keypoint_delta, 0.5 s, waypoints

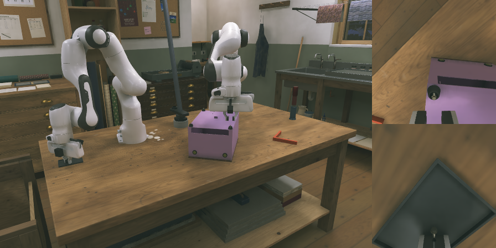R -605 577 1202, 0 100 0, 91 0 -40, 2. L 197 373 1190, 1 100 0, -98 1 18, 17. Camera 592, -1 32 95, 100 3 0

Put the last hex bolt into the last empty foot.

R597417486524492554532492550 L456350564500501506497501495
